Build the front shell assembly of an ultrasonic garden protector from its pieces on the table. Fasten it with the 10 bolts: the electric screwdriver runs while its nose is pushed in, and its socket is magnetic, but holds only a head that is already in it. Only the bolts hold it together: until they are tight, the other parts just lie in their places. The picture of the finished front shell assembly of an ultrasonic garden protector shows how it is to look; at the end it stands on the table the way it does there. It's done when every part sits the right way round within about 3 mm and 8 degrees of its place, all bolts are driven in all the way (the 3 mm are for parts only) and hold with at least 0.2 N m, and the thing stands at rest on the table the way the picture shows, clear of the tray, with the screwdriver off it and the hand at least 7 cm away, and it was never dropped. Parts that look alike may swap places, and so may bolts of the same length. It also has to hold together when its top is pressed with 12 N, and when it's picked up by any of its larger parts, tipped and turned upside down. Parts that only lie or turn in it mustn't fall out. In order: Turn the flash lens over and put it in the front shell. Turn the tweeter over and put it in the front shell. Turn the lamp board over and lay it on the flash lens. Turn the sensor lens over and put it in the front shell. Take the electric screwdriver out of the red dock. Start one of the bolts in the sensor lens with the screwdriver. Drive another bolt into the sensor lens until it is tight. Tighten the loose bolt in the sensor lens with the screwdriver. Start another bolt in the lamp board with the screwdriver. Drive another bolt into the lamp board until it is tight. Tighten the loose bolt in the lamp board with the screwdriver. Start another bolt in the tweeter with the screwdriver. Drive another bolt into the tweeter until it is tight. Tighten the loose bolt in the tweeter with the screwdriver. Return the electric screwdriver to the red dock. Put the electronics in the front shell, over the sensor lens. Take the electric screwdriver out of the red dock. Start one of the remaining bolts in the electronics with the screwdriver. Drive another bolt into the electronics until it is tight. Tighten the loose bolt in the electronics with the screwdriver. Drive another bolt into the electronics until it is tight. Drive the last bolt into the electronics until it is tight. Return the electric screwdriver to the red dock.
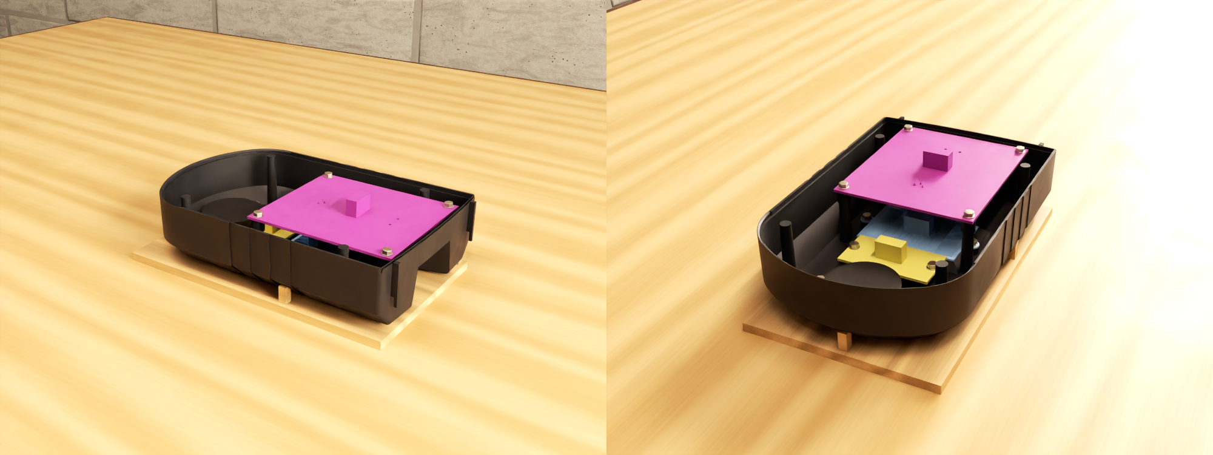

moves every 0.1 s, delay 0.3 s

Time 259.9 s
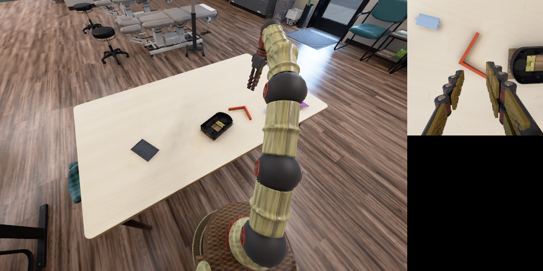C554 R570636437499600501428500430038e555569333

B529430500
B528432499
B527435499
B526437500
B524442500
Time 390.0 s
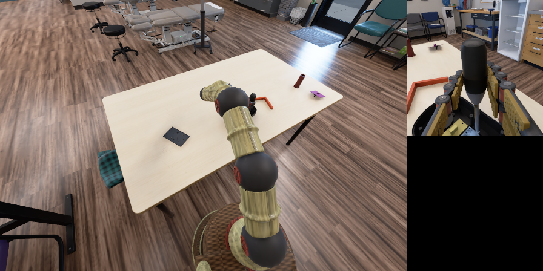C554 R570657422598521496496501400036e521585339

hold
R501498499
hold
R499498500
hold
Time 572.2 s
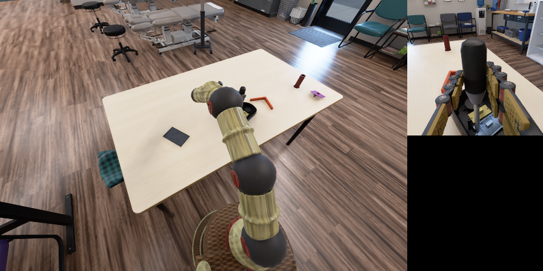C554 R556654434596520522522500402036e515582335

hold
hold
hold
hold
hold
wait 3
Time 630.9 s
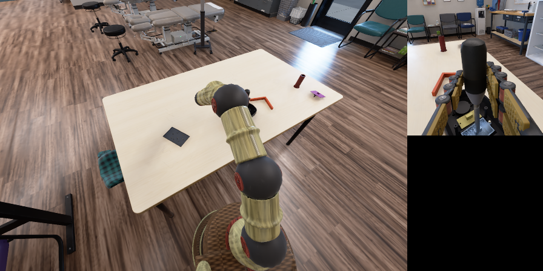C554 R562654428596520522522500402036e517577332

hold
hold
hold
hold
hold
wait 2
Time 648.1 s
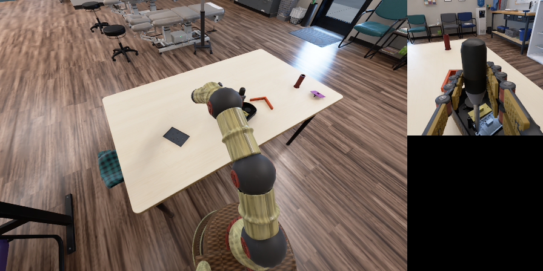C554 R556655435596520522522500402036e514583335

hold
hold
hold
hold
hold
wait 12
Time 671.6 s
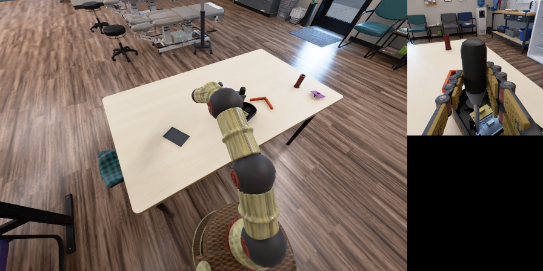C554 R557655436596520522522500402036e515584336

hold
hold
hold
hold
hold
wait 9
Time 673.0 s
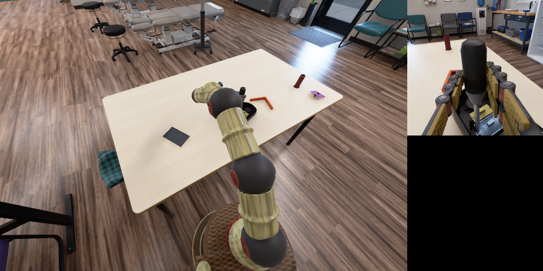C554 R557655436596520522522500402036e515584336

R501498499
R501499499
hold
R501499500
R501499500
R501500499
hold
R501499498
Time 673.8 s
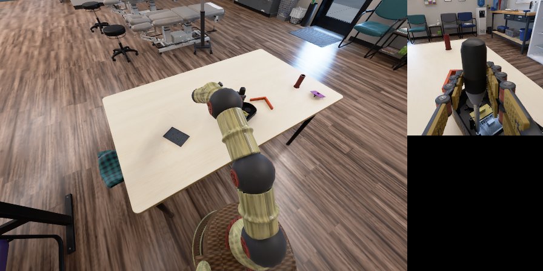C554 R557656436596520522522500402036e515584336

R501499499
hold
R501500499
hold
R501499499501500500500
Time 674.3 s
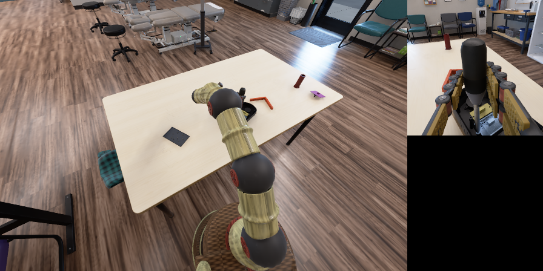C554 R557657436596520522522500402036e515584337

R501499499
hold
R501499499
R501499499
hold
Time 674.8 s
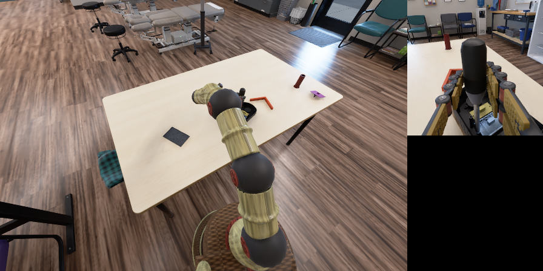C554 R557658436596519522522501402036e515585337

R501498499
hold
hold
hold
hold
hold
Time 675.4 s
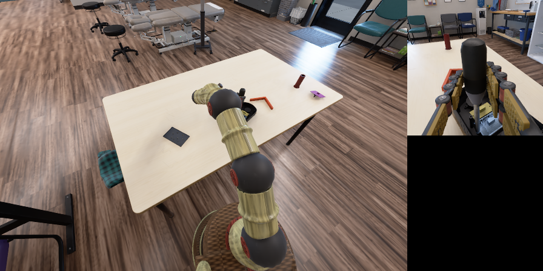C554 R557658436596519522522501402036e515585337

hold
hold
hold
hold
hold
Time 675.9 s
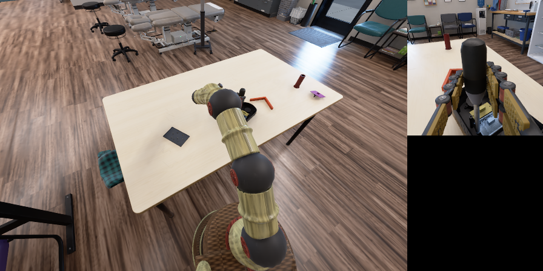C554 R557658436596519522522501402036e515585337

hold
hold
hold
hold
hold
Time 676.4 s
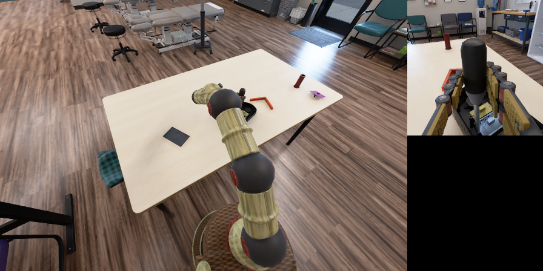C554 R557658436596519522522501402036e515585337

hold
hold
hold
hold
hold
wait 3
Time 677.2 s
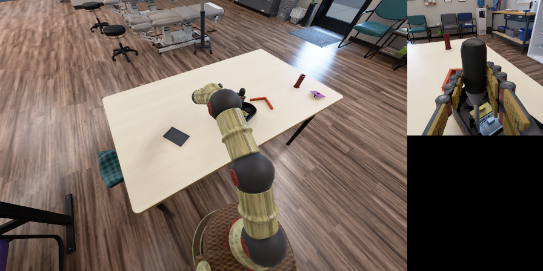C554 R557658436596519522522501402036e515585337

hold
hold
hold
hold
hold
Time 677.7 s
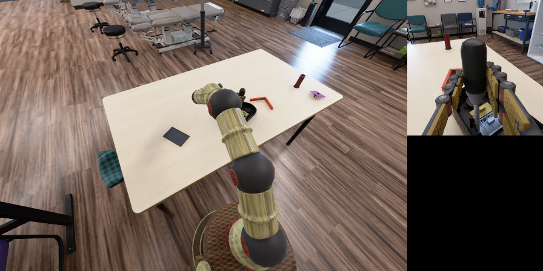C554 R557658436596519522522501402036e515585337

hold
hold
hold
hold
hold
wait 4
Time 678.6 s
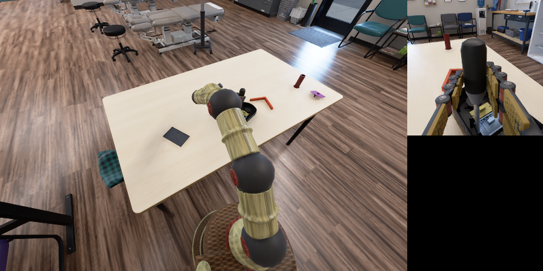C554 R557658436596519522522501402036e515585337

hold
hold
hold
hold
hold
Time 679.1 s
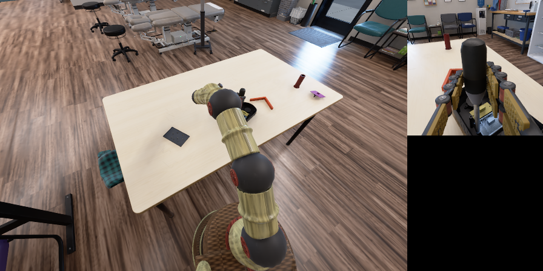C554 R557658436596519522522501402036e515585337

hold
hold
hold
hold
hold
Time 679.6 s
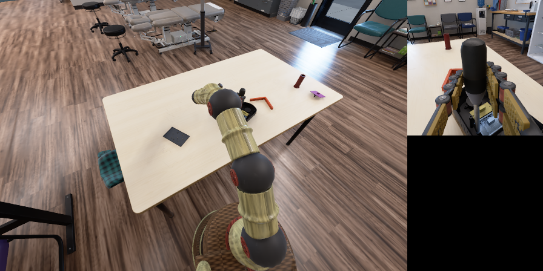C554 R557658436596519522522501402036e515585337

hold
hold
hold
hold
hold
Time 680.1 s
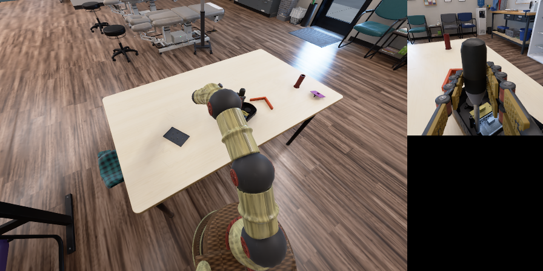C554 R557658436596519522522501402036e515585337

hold
hold
hold
hold
hold
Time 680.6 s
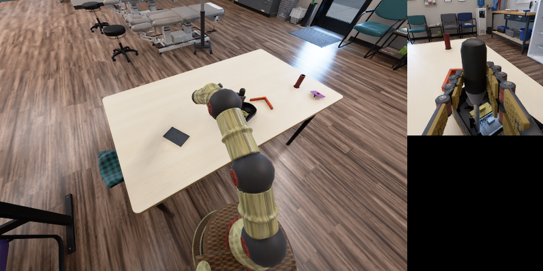C554 R557658436596519522522501402036e515585337

hold
R501499499
R501499498
R500499497
hold
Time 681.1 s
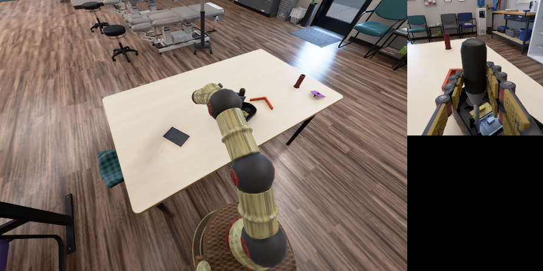C554 R557658436596519522522501402036e515585337

R500499498
hold
R501500499
R501501500
R501503500
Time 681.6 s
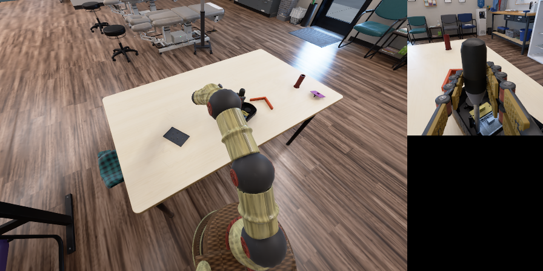C554 R557658435596519522522501402036e514585337

hold
hold
hold
hold
hold
